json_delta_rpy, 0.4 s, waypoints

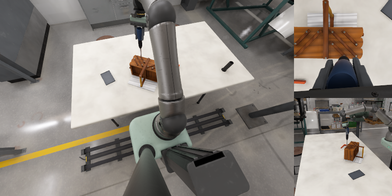R 645 -1 338, -23 14 -96, 51 86 0, 34. Base. Camera -11 134 798, 39 -11 -91, -28 -96 0

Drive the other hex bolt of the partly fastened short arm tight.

{"arm": {"position": {"x": -0.1, "y": 0.0, "z": -4.6}, "rotation": {"roll": 0.1, "pitch": 0.1, "yaw": -0.6}, "grip": 0.22}, "base": {"forward": 0.1, "left": 0.4, "turn_left": 0.0}}
